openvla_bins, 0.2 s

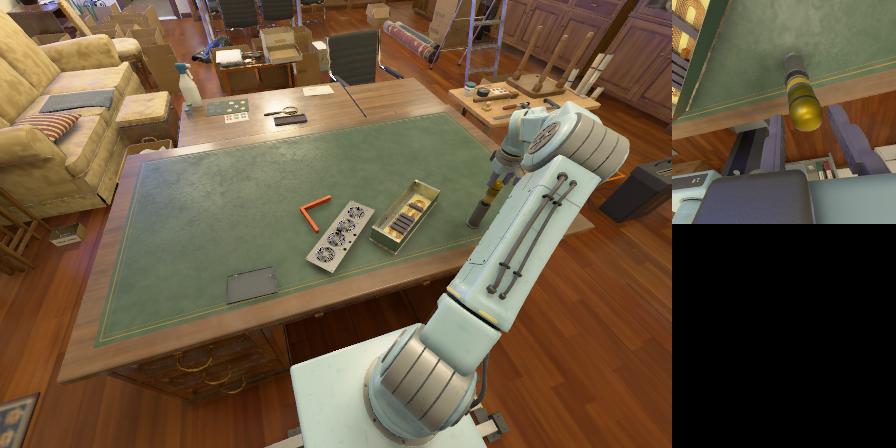R 485 -128 840, -1 62 78, 97 -17 15, 42. Base. Camera 1523, 0 -65 -76

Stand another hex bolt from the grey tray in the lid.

126 117 115 127 129 129 149 128 128 128
